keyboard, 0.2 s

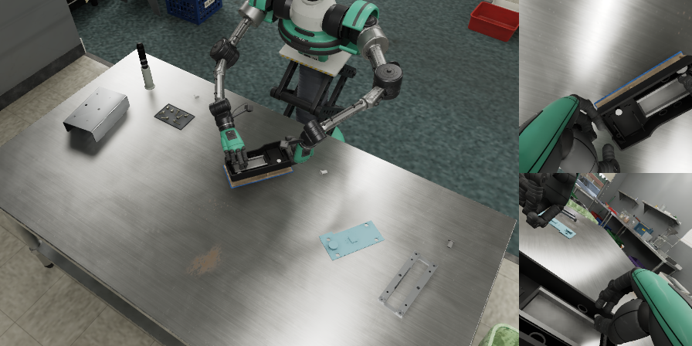R -72 1267 1080, 15 93 -32, 32 -36 -88, 9, tips 15 35 124, 24 58 125, 7 60 125, -10 42 58, -22 41 52. L 96 1215 1115, -40 46 79, -16 -89 43, 11, tips 18 -28 106, 18 -65 108, 7 -44 74, -10 -40 66, -21 -39 60. Base. Camera 1349, 0 77 63, 100 1 0

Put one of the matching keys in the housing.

R> r12 w1 ring 0 -1 3 little 0 -1 3 L> x1
